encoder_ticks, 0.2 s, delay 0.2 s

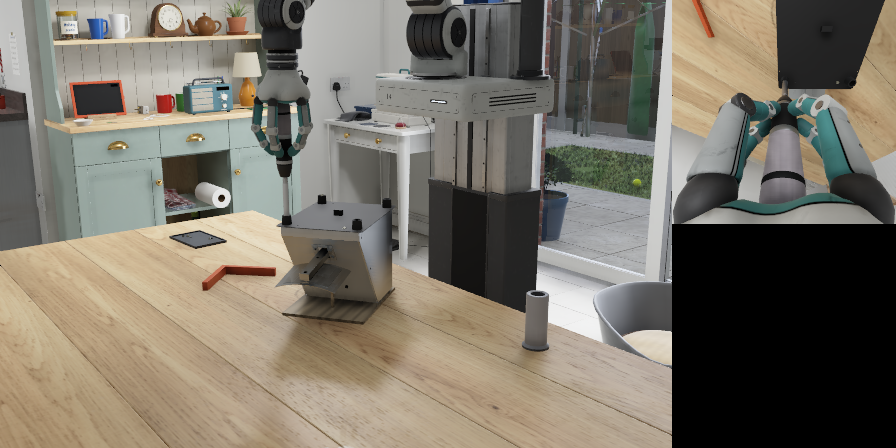R joints -17 29 102 -1 47 -54, 579 159 339, 2 0 -100, 31 95 0, 25, tips 0 -20 146, 20 -6 146, 12 17 146, -12 17 146, -19 -6 146. Torso joints 835. Base. Camera 1339 1481 571, -54 -81 -24, -83 56 -2
1852,2381,3211,2041,2584,1432,25,0,-20,146,20,-6,146,12,17,146,-12,17,146,-19,-6,146,835,0,0,2048

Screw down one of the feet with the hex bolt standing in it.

1852,2381,3212,2040,2583,1433,10,2,-6,138,-6,5,128,-4,-10,125,0,1,135,8,4,126,835,0,0,2048
